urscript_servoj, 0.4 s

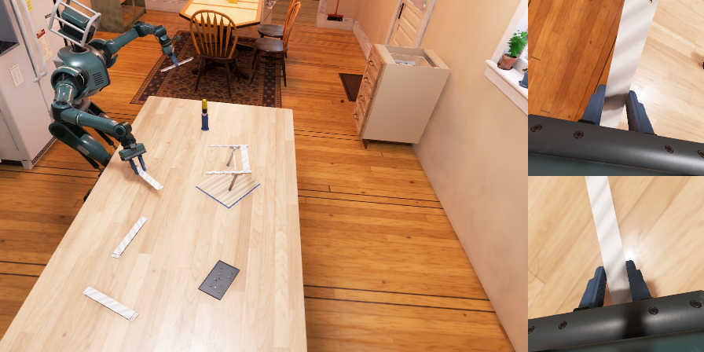R joints 102 73 -110 66 -99 63 -142, 523 -637 72, 34 -28 -90, -65 -76 -1, 30. L joints 116 53 -94 104 -89 88 -118, 506 245 239, 41 0 -91, 18 -98 8, 30. Torso joints 253. Base. Camera 1068 -1915 1180, 3 77 -64, 100 4 9
servoj([1.7888, 1.2655, -1.9151, 1.1481, -1.7209, 1.0968, -2.4864]) # right
rq_move(185) # right
servoj([2.0276, 0.9282, -1.6336, 1.8204, -1.5557, 1.5326, -2.0596]) # left
rq_move(185) # left
set_torso([0.253])
set_base([0.000, 0.000, 0.0000])

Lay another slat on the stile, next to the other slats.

servoj([1.8898, 1.3496, -1.8451, 1.4870, -1.7997, 1.2132, -2.4801]) # right
rq_move(209) # right
rq_move(209) # left
